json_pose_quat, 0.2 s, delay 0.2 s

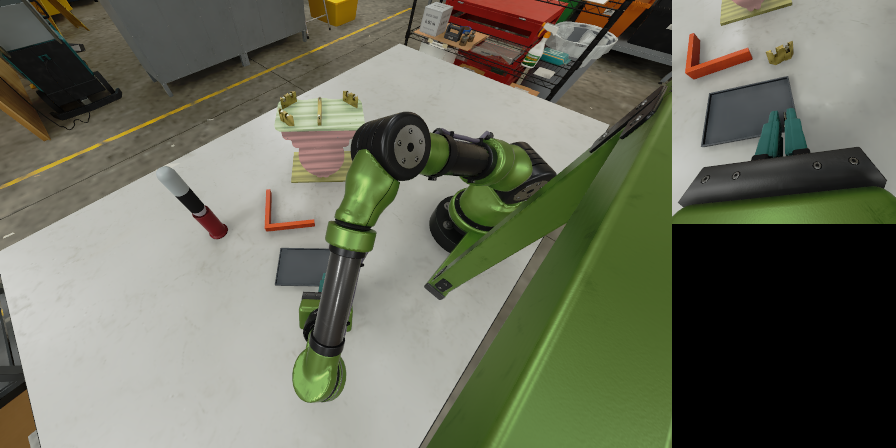R 145 356 785, 52 -57 -63, -74 -67 0, 10. Camera 28 452 1291, 36 -36 -86, -71 -71 0
{"arm": {"position": [0.145, 0.356, 0.785], "rotation": [0.173, 0.826, -0.366, 0.393], "gripper": 0.010}}

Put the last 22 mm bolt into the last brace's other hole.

{"arm": {"position": [0.144, 0.355, 0.781], "rotation": [0.172, 0.825, -0.365, 0.395], "gripper": 0.007}}
